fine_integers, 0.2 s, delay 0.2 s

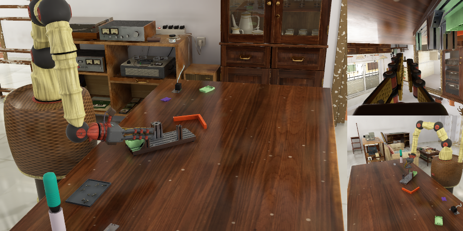R 524 -148 119, 69 67 -27, -69 72 0, 6. Base. Camera 1052 -1520 809, -27 88 -39, 96 27 -4
52425,-14777,11886,-7020,17418,5324,589,0,0,0

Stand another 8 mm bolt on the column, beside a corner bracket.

51981,-14399,11914,-7033,17415,5324,366,-3,-19,0
